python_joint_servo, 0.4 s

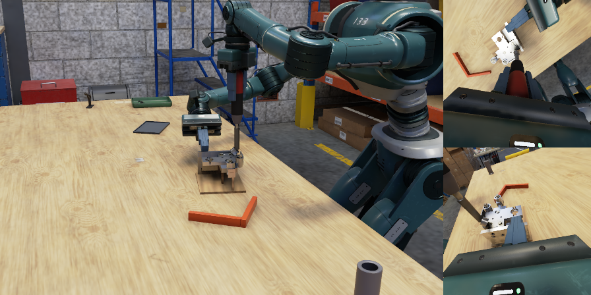R joints 52 16 -61 62 117 -57 100, 528 68 844, -6 93 -37, 100 6 0, 0. L joints 89 29 -76 99 -88 104 28, 445 92 992, -1 0 -100, -68 -74 0, 31. Torso joints 356. Base. Camera 585 1378 1267, -7 -95 -31, -100 7 1
right.servo_j([0.914, 0.273, -1.066, 1.076, 2.048, -0.990, 1.740])
right.gripper.move(0.000)
left.servo_j([1.552, 0.499, -1.330, 1.729, -1.541, 1.809, 0.489])
left.gripper.move(0.031)
torso.move(0.356)
base.move(0.000, 0.000, 0.000)

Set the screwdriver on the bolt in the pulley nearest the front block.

right.servo_j([0.914, 0.271, -1.070, 1.071, 2.044, -0.992, 1.742])
left.servo_j([1.553, 0.491, -1.332, 1.715, -1.546, 1.807, 0.482])
left.gripper.move(0.000)
